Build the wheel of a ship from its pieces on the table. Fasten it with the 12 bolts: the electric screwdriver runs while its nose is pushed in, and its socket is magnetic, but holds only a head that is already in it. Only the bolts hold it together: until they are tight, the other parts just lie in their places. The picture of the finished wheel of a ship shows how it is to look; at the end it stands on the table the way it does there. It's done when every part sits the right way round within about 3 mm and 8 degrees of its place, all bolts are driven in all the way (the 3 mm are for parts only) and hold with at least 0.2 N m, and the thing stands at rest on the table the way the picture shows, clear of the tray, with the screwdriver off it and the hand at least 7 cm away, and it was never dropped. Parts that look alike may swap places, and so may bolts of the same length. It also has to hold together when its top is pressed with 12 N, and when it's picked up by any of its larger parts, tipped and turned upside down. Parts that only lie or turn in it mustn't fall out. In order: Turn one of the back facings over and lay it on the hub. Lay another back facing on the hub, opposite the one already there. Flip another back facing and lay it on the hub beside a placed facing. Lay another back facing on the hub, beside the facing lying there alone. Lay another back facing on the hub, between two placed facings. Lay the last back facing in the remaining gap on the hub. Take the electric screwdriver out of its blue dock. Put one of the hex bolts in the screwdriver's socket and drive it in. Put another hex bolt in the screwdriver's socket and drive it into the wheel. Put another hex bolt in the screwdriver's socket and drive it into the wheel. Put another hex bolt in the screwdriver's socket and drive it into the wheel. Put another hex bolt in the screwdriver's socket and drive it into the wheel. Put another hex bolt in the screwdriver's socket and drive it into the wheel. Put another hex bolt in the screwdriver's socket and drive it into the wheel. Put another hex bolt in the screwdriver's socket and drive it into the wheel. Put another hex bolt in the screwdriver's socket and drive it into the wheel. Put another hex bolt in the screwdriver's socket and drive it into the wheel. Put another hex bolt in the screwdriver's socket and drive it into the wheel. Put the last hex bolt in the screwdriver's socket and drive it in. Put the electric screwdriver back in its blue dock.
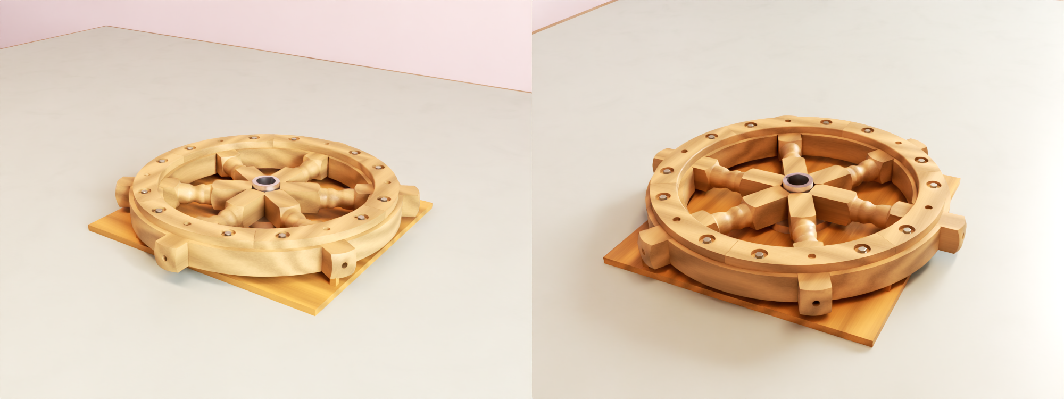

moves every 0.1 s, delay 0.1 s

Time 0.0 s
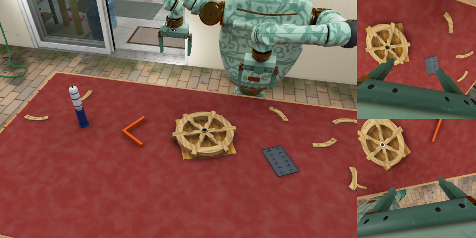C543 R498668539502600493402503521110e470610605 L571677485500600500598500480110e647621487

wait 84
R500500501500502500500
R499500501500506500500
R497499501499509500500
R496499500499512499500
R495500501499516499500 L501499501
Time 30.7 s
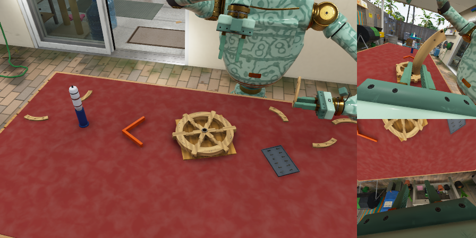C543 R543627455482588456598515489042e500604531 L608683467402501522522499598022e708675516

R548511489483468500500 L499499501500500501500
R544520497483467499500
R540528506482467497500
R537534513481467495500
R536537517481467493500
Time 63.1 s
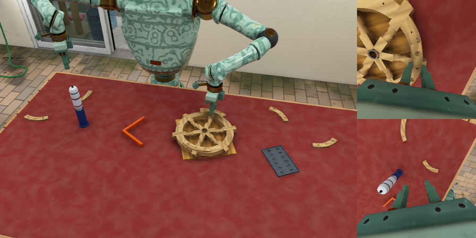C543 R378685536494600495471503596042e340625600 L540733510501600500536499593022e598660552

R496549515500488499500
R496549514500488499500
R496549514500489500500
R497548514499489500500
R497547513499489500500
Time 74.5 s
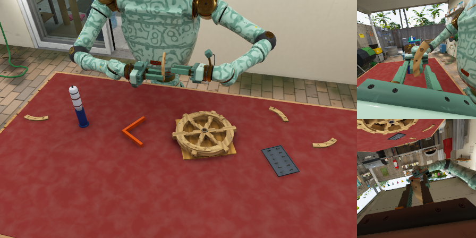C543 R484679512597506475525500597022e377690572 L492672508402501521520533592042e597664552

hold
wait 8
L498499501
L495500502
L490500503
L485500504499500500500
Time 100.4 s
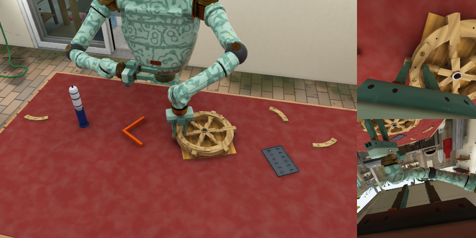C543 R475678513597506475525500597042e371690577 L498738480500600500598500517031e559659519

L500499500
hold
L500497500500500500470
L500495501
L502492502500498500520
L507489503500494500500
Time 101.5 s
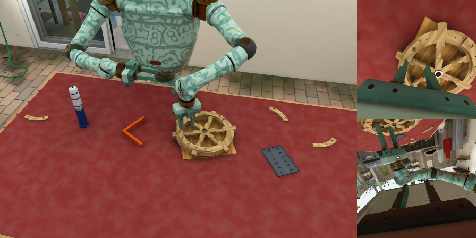C543 R475678513597506475525500597042e371690577 L508730483501600500590500544042e570655523

L545490516500464500500
L545491516501464500500
L545493516501464500500
L544495516500464500500
L544496516500463500500
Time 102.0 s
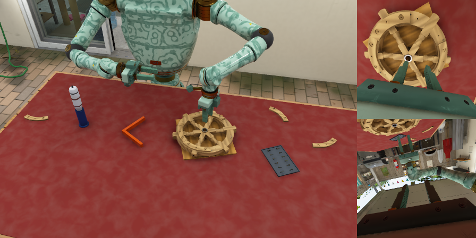C543 R475678513597506475525500597042e371690577 L534724490500600500544499590042e589652537

L545498517501463499500
L546499517501464499500
L546499517500464500500
L546500516500464500500
L545501517500464500500
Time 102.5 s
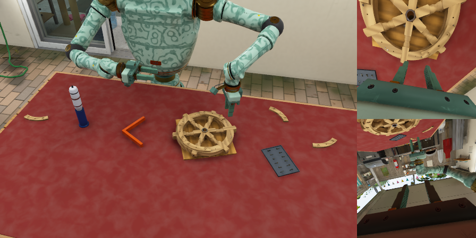C543 R475678513597506475525500597042e371690577 L561723499501600501478499598042e603647555

L545501516500464500500
L545501516500464500500
L545501517500464500500
L546501517500464500500
L546503516500464500500
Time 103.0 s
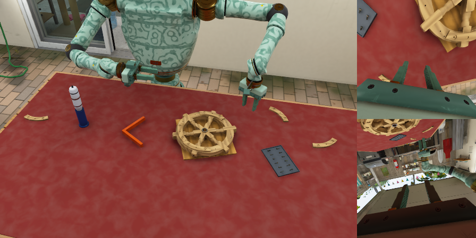C543 R475678513597506475525500597042e371690577 L586724510500600501422499563042e609640571

L545507515500464500500
L544512515501464499500e502498514
L543516515501465499500
L543517515500465500500
L541516515499466500500
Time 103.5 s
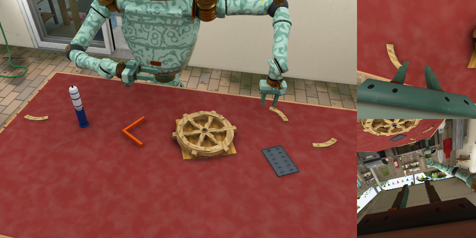C543 R475679513597506475525500597042e371690576 L610729520499600501400499501042e611636579

L536514513500469499500
L528510510500476499500
L519507507500484499500
L511504505500490500500
L504501503500496500500
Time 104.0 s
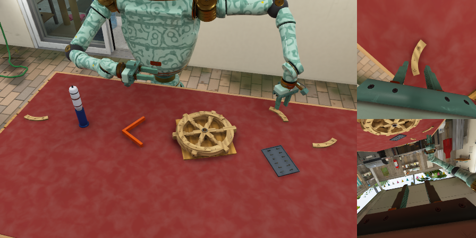C543 R475678513597506475525500597042e371690576 L625736527499600501412500453042e611637580

hold
L500499500
hold
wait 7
L500500500
L500502500
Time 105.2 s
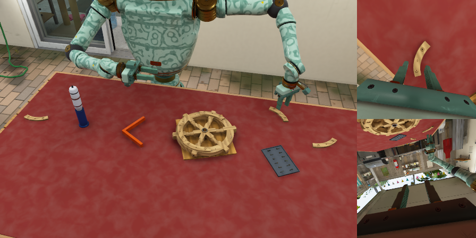C543 R475678513597506475525500597042e371690576 L627736528499600501413500450042e611637580

L499505500
L499510499
L500514499
L500515499
L499514499499499500500
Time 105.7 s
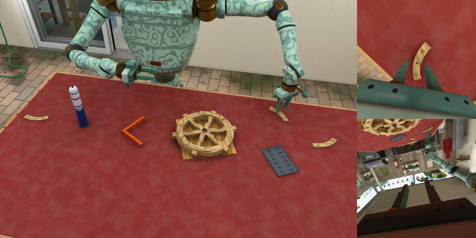C543 R475678513597506475525500597042e371690576 L626741527499600501413500450042e610639577

L500512500
L500510500
L499506501
L499504501
hold
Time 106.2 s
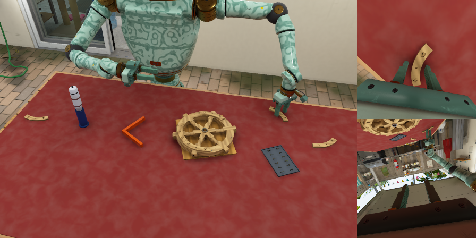C543 R475678513597506475525500597042e371690576 L626746527499600500414499449042e610641574

hold
L501499500500500500460
L500499500500500500460
L500500500500500500467
hold
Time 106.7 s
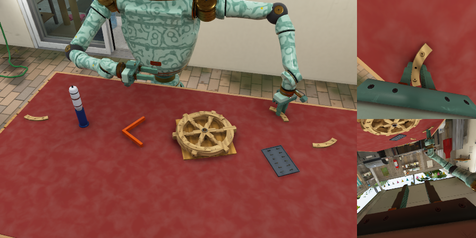C543 R475678513597506475525500597042e371690576 L626747527499600500414499449022e610641574

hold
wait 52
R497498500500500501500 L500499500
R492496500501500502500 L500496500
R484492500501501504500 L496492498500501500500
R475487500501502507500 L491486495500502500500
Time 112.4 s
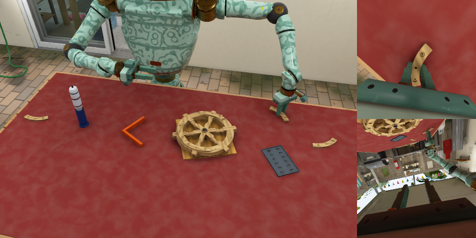C543 R473677513596508475525500597042e370689576 L626746527499600500414499450022e610641574

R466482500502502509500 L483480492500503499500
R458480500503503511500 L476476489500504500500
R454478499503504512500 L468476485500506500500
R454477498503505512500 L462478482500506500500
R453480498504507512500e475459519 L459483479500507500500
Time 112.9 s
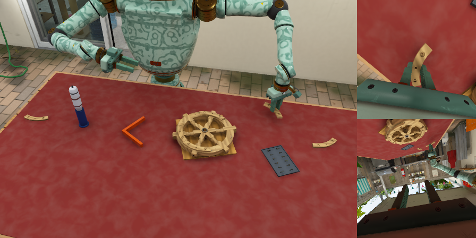C543 R453667513591527470531501595042e354672580 L614735521500600500410500456022e610638577

R451484498504509512500 L457489478501507501500
R450489498504510512500 L456494478501507501500
R450495498505511512500 L456498478500507500500
R449498497506513511500 L455500478499507500500
R447500497506515511500 L454501478500507500500
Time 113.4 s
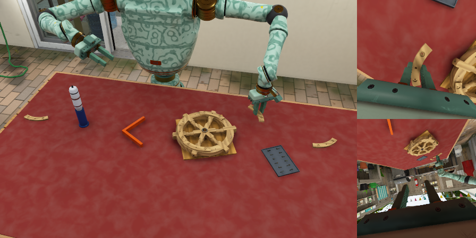C543 R427661512577548457548502588042e343654592 L592731509500600501405500468022e608641568

R446502498507516511500 L454501478500507500500e487512469
R445503499507517510500 L455503478500507500500
R444503499508519510500 L459504478499506500500
R443504499509520510500 L464505481500506500500
R443503499510521509500 L472503484500505500500
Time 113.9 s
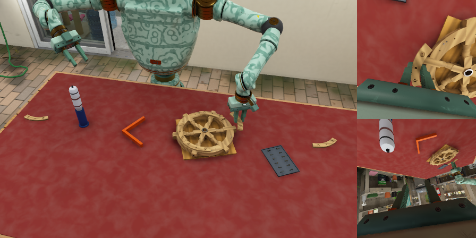C543 R395663511547569444575502566042e338643608 L567733496500600501402500481022e599650550

R442502499510523508500 L480502490500503500500
R444504500510525507500 L489500495
R447508500511526506500 L496499498
R453516501512527505500
R458526501513529504500 L500500500
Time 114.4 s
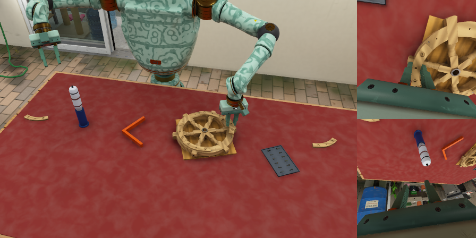C543 R369666510517582445595502532042e337640612 L561733493500600501401500484022e596652546

R464536501513531503500
R470542502513532502500
R473546503513533500500
R473547504513535498500
R473548504512536496500
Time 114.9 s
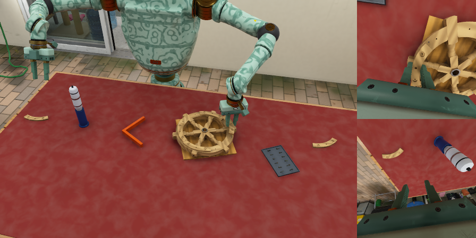C543 R350687512489593465597502475042e338643607 L561733493500600501401500484022e596652546

R475550504511537495500e505512476
R477549504511539494500 Le501497499
R478547503510540492500
R478546503508541490500
R479548505506543489500
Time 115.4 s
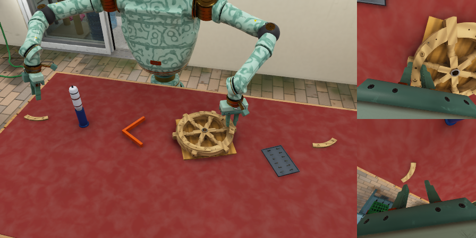C543 R335712514487599494558502418042e341650595 L561733493500600501401500484022e596651545

R481545503504541490500
R484539502503537491500
R488530501501529492500
R492521501500520494500
R496512501499512497500
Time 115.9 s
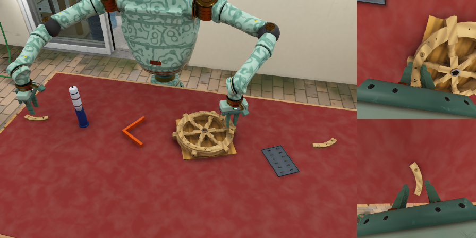C543 R326733517505600503497503400042e347660585 L561733493500600501401500484022e596651545

hold
hold
R500500500
hold
hold
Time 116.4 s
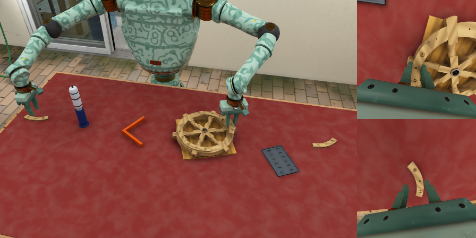C543 R325735517506600502490502401042e348662584 L561733493500600501401500484022e596651545

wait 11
R500502500 L500502500499501500500
R499505499 L500504500
R498509498501500500500 L500506500499501501500
R497513497 L500506500
R497514497 L500506500
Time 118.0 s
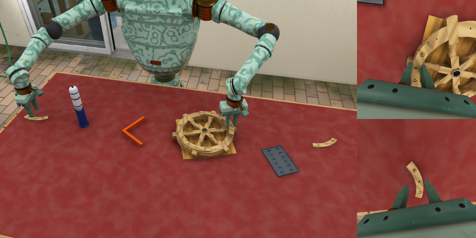C543 R325737517507600502490503401042e349663582 L561735493500600500401500485022e596651545

R497513498 L499504500
R498510499 L498502500
R499508500 L498501500
R500506500 L498501500
R500504500500500500460 L498501500
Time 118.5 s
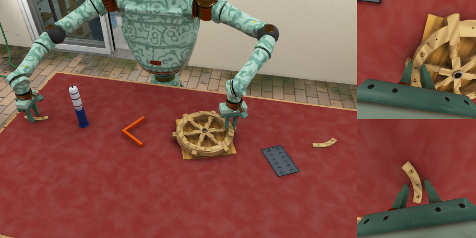C543 R323744516507600503490503401042e353666578 L561737493499600500401499485022e596652545

R500502500500500500460 L498502500499500500500
R500500500500500500473 L500502500
L500502500
L500503500
hold
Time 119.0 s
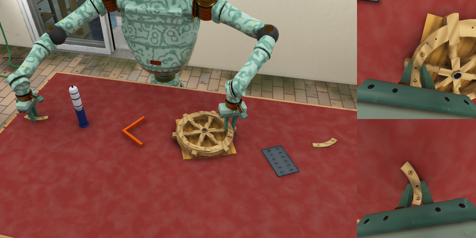C543 R323745516507600503490503401022e354667577 L560738493499600500401499485022e595653545

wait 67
R500498500 L500501500
R500496500 L501500500500500500514
R501494500 L501500500500500500508
R501493501 L500500501
R501494501
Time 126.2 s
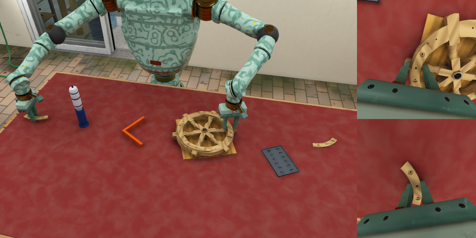C543 R323743516507600503490503401022e353666578 L560738492499600499401499485031e595653545

R500495500 L500499501
hold
R500498500 L500499500500500500470
L500497500
L500495500500500500520
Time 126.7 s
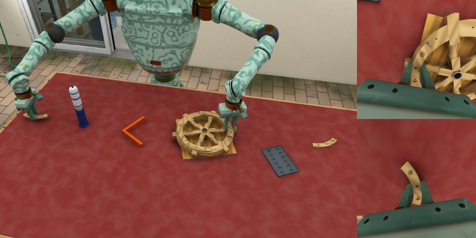C543 R323741516507600503490503401022e352665579 L560738493499600499401499485022e595653545

L500492500
L498489500
L492488499
L483488498
L471490496
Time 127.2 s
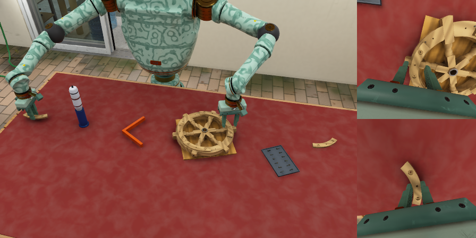C543 R323741516507600503490503401022e352665579 L559733492499600499401499485042e596651545

L461492495
L455495494
L452496492
L450497493
L450496494e468503473
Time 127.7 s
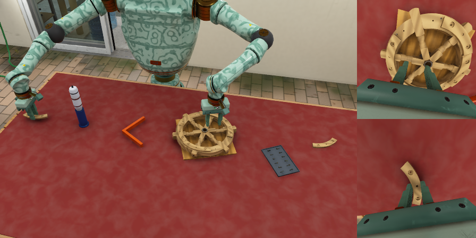C543 R323741516507600503490503401022e352665579 L539730489499600500401499485042e586654535

L450496494501500500500
L451495493
L456497494
L463497495
L474498496
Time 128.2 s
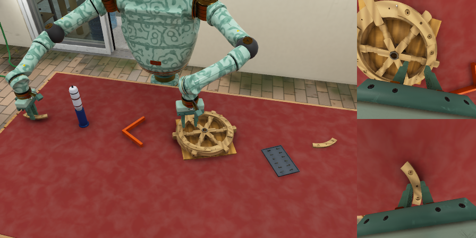C543 R323741516507600503490503401022e352665579 L513728486500600501401500485042e568656522

L483498497
L491499499
hold
hold
hold
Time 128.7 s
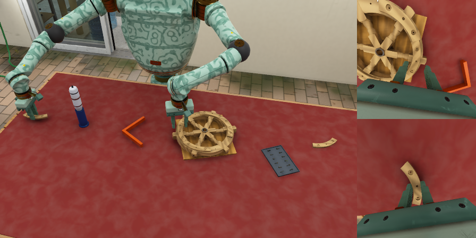C543 R323741516507600503490503401022e352665579 L504727485500600501401500485042e561656519

hold
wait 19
L501503500500500503500
L502508500499499505500
L503512501499499508500
L502514502499499509500
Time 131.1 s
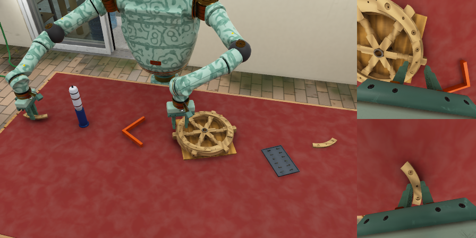C543 R323741516507600503490503401022e352665579 L505729485496600500401496485042e563658520

L501513502499499507500
L499510501499500504500
L498508500
L499506500500500501500
L500504500
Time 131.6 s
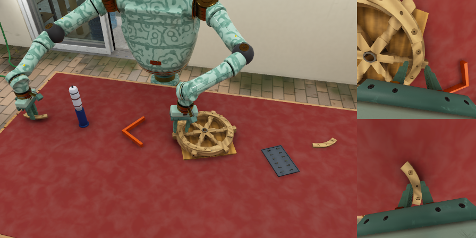C543 R323741516507600503490503401022e352665579 L505736485486599499402486484042e567663523

L500502500
hold
hold
L500500501500500500460
L500500501500500500460
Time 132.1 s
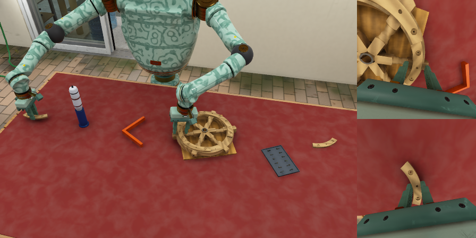C543 R323741516507600503490503401022e352665579 L504737485486599499402486484042e566664524

L500499501500500500476
L500499500
hold
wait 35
L500498501
L501496501
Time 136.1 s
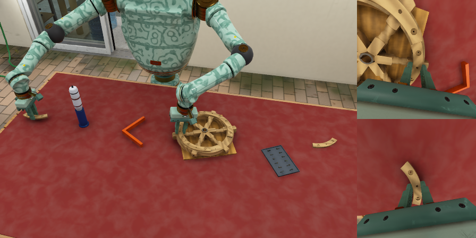C543 R323741516507600503490503401022e352665579 L504737485486599499402486484022e566664524

L500494500500500499500
L499492500500500498500
L498492500501500496500
L498493500501500493500
L497495499501500492500
